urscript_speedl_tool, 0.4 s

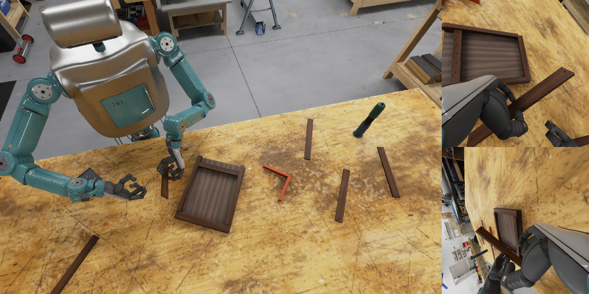R -327 800 361, 86 -27 43, 41 87 -28, 26, tips 16 19 106, 17 76 108, 6 43 74. L -252 837 398, -68 45 -58, -66 -72 21, 14, tips 17 -27 107, 18 -66 107, 7 -45 63. Base. Camera 961, -2 84 54, 100 3 0

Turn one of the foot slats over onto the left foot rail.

speedl(in_tool([0.010, -0.007, -0.016, -0.02, -0.06, -0.03]), a=5) # right
rq_move(186) # right
set_thumb([0.000, 0.000, 0.000]) # right
set_index([0.000, 0.000, 0.000]) # right
set_middle([0.000, 0.000, 0.000]) # right
speedl(in_tool([0.011, -0.157, -0.058, 0.83, -0.69, 0.42]), a=5) # left
rq_move(255) # left
set_thumb([0.000, 0.000, 0.000]) # left
set_index([0.000, 0.000, 0.000]) # left
set_middle([0.000, 0.000, 0.000]) # left
set_base([0.000, 0.000, 0.000])
